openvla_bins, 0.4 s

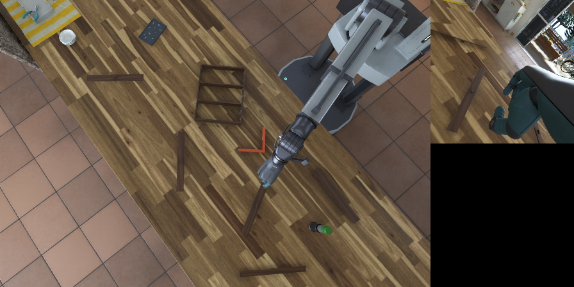R 226 139 1187, 2 21 98, -55 82 -16, 9, tips 17 28 104, 18 68 105, 6 36 87, -8 31 78, -18 32 70. Base. Camera 1434, -2 -21 -98

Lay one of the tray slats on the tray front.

120 174 178 128 126 114 29 128 128 128 128 128 128 128 128 128 128 128 128 128 128 128 128 128 128
